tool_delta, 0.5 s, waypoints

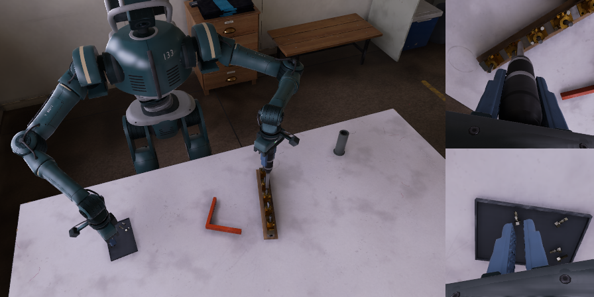R -449 1086 613, 1 100 0, -70 1 71, 12. L 112 922 824, -2 100 1, -68 0 -73, 33. Base. Camera 1123, -4 72 69, 100 5 0

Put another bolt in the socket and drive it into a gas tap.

R500500500 L501499505500499500467 B500500500
